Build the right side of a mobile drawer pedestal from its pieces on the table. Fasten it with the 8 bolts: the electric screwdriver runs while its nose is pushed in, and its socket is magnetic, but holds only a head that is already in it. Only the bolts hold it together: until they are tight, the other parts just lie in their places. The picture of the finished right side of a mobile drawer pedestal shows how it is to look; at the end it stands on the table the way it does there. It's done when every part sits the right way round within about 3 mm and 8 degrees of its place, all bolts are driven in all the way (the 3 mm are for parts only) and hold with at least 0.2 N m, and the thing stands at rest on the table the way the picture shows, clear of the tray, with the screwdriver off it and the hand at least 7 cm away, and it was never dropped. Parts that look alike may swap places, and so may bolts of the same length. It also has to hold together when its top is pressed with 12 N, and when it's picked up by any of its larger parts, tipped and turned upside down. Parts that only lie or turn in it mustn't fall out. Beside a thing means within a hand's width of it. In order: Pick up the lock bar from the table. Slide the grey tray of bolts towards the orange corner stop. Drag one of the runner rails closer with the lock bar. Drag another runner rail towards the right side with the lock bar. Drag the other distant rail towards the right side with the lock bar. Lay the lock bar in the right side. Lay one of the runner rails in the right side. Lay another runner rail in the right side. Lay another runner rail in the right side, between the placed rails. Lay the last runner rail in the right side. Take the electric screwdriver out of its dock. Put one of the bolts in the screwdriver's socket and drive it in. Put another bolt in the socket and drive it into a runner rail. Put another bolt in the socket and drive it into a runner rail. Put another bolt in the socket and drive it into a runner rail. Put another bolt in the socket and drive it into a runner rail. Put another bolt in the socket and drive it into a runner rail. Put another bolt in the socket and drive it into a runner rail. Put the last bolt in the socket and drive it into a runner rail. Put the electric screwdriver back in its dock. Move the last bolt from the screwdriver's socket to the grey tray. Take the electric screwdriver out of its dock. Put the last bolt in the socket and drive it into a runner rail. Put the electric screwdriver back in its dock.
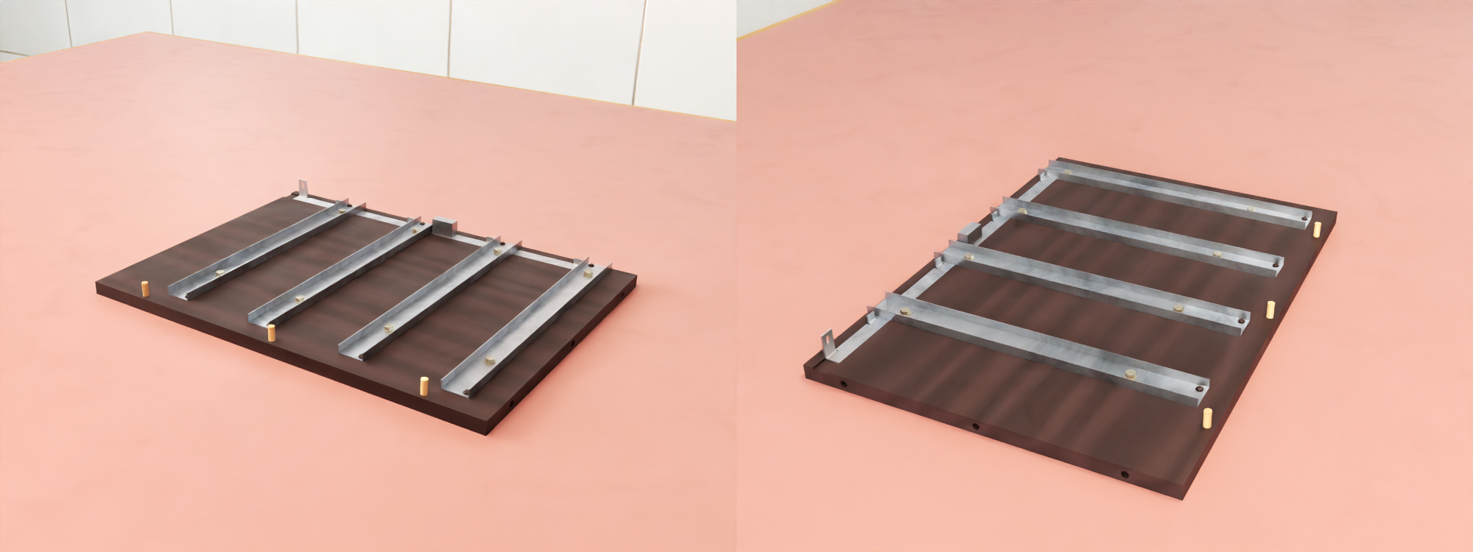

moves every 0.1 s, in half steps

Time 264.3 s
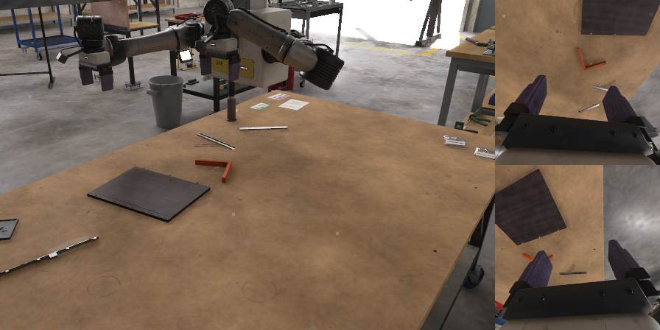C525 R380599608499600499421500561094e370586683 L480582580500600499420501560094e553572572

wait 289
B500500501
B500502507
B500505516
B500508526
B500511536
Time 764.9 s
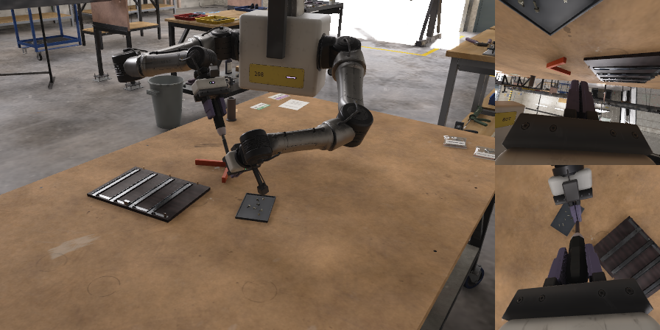C525 R478610574528581449413500451027e398589642 L492646553466571561413501450002e577611565

L498496504496500498500
L499498502491500496500
L501496498487500494500
L499496497487500494500
L501496498486500493500
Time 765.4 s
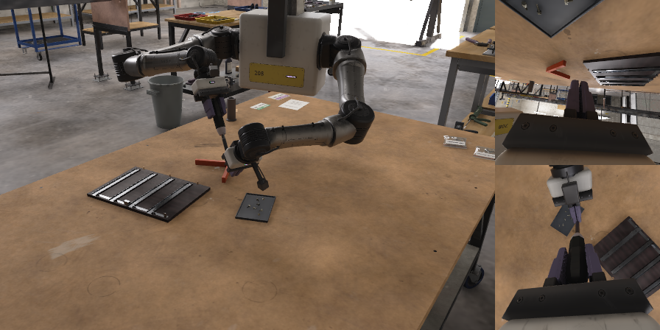C525 R478610574528581448413500451027e398589642 L492645553469577555413501450002e578609564

L501496498486500491500
L501496498486500491500
L499498497488500492500
L499498497487500494500
L501498498486500493500
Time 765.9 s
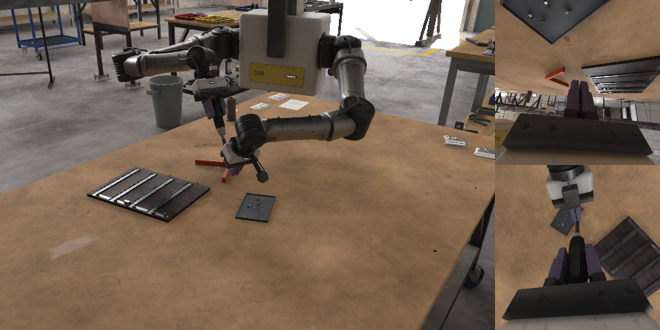C525 R478610574528581448412499452027e398589642 L492645552474585546413501450002e578605563

L502496496486500493500
L502496496486500491500
L501498498490500493500
hold
L500500500
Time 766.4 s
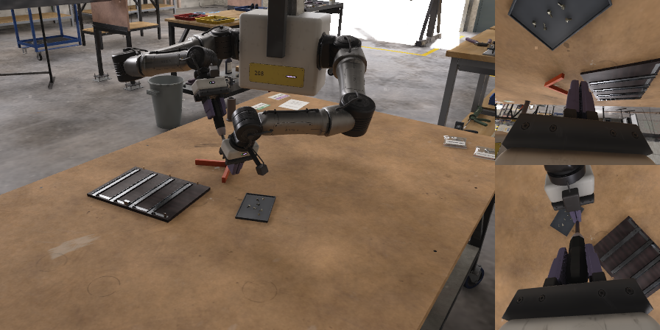C525 R478610574528581448413499452027e398589642 L492644552480591536413501450002e578603562

hold
hold
hold
hold
L501502498
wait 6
L500498500
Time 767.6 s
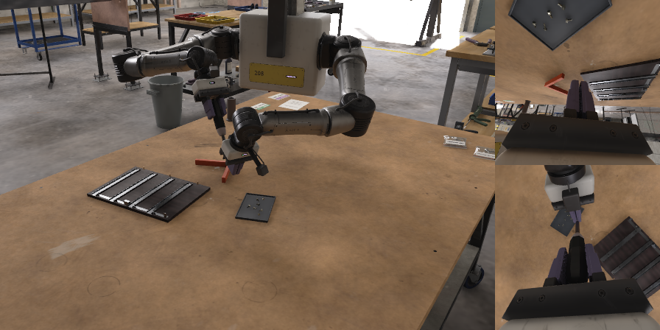C525 R478610574528581448413500452027e398589642 L492644552480591537413501450002e578603562

L499496502
hold
hold
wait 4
L499500502500500500514
L499500502500500500508
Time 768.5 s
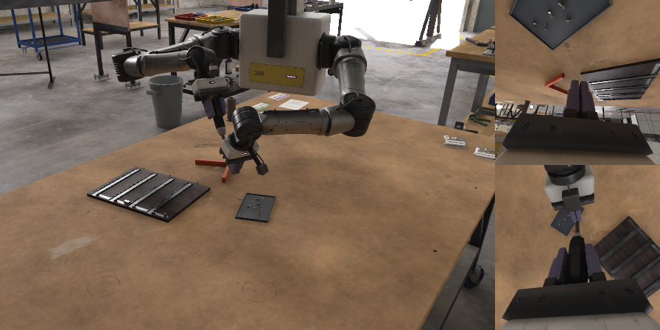C525 R478610574528581449413500451027e398589642 L492644552480591536413501450002e578603562

hold
hold
hold
hold
hold
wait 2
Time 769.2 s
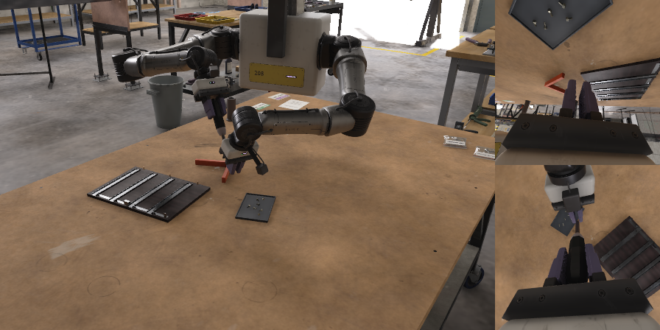C525 R478610574529581449413500451027e398589642 L492644552480591536413501450010e578603562

L502506496
L504512491
L504516491507500503500
L503516493514500509500
L502516496521500512500
